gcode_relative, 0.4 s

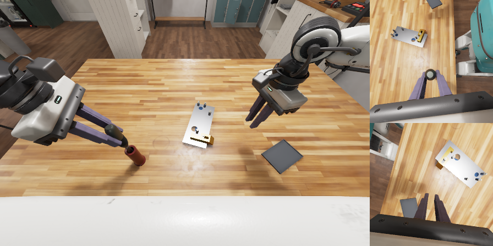R 399 -241 162, 0 -1 -100, 97 23 0, 20. L 310 194 213, 7 -36 -93, -98 -18 0, 30. Base. Head 0 55. Camera 142 0 520, 57 0 -82, 0 -100 0

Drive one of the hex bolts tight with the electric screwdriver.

T2 G91 G1 X13.0 Y-10.4 Z81.7 A-0.4 B-0.1 C0.9 S0.0
